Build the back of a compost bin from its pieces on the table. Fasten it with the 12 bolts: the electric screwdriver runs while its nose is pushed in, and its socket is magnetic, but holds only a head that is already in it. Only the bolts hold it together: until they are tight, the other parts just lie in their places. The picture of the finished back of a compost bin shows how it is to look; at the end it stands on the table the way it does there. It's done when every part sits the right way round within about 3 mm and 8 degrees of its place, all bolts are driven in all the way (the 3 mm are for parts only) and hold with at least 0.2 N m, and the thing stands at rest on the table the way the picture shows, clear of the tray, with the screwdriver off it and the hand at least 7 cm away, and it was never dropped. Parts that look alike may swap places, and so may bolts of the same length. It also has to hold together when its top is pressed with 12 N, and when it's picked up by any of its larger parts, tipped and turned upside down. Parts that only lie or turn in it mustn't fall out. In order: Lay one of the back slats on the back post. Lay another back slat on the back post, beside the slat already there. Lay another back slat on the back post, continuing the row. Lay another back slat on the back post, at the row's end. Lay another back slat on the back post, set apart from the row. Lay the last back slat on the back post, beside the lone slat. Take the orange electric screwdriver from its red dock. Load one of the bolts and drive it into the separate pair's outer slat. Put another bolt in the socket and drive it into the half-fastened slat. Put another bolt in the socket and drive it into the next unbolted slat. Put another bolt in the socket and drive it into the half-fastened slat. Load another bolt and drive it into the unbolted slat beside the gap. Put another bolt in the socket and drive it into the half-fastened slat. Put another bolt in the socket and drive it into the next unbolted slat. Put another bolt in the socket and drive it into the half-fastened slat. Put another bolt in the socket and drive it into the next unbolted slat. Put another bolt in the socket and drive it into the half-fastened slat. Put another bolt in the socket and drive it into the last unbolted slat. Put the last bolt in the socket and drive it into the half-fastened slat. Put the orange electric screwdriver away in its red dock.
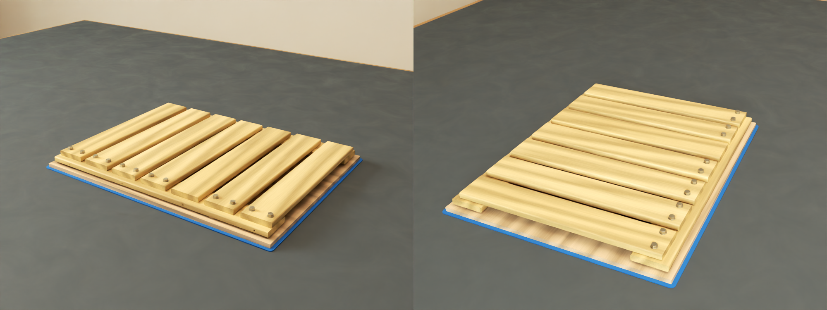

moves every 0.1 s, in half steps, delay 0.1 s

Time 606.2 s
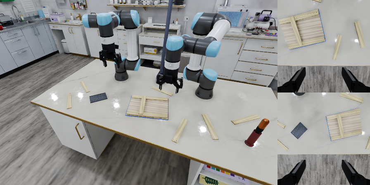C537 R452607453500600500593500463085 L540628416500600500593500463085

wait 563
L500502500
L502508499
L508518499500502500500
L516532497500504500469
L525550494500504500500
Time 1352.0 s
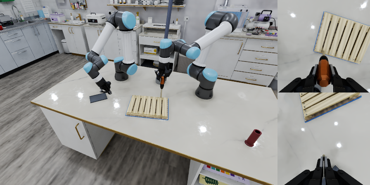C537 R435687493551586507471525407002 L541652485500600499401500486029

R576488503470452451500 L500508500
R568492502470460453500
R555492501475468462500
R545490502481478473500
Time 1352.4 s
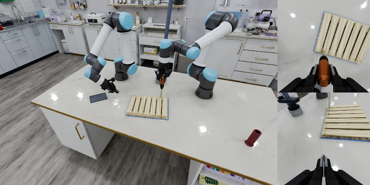C537 R449685494573568510508507401002 L541652485500600498401500486029

R530490503486488483500
R518492503493494492500
hold
R502498499
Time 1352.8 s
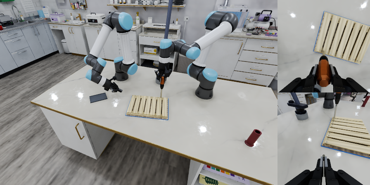C537 R454683494577563511514500401002 L541652485500600499401500486029

R502500499499500498500
hold
L500508500
hold
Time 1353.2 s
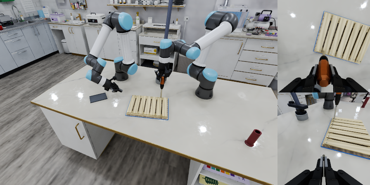C537 R454683494578562511514499401002 L541652485500600498401499486029

hold
hold
hold
hold
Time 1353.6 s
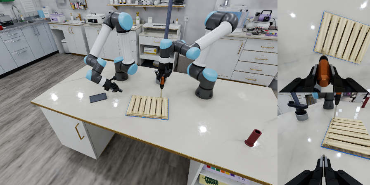C537 R454683494578562511514499401002 L541652485500600498401499486029

L500508500
hold
hold
hold
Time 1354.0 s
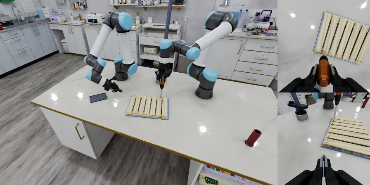C537 R454683494578562511514499401002 L541652485500600498401499486029

hold
hold
hold
hold
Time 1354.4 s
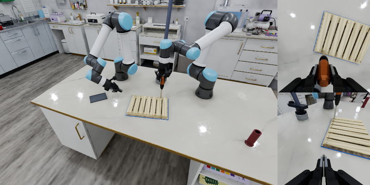C537 R454683494578562511514499401002 L541652485500600498401499486029

hold
hold
hold
hold
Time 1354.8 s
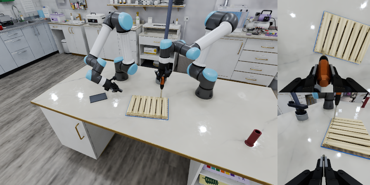C537 R454683494578562511514499401002 L541653485500600498401499486029

hold
hold
hold
L500508500
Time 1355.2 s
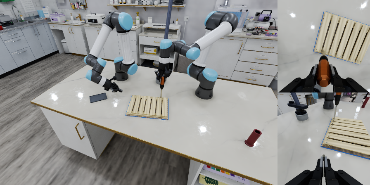C537 R454683494578562511514499401002 L541653485500600498401499486029

hold
hold
hold
hold
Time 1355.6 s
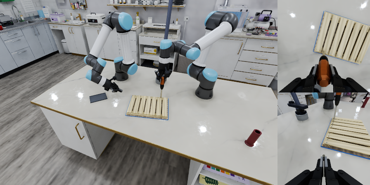C537 R454683494578562511514499401002 L541653485499600498401499486029

hold
hold
hold
hold
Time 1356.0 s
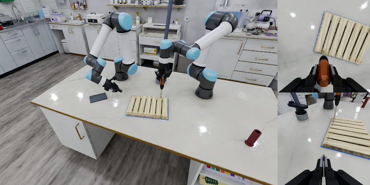C537 R454683494578562511514499401002 L541653485499600498401499485029

hold
hold
hold
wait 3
L499502498
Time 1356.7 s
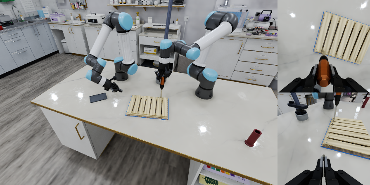C537 R454683494578562511514499401002 L541653485499600498401499486029

L499498498
L500496500
L500496500
L500496500
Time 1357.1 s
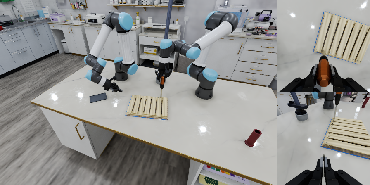C537 R454683494578562511514499401002 L541652485499600498401499486029

L499492498
L500488500
L498482501
L498478501
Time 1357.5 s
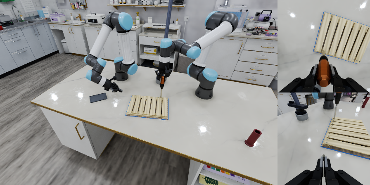C537 R454683494578562511514499401002 L541650485499600498401498486029

L496478499
L482482504499500504500
L469488508499500509500
L451490511498500513500
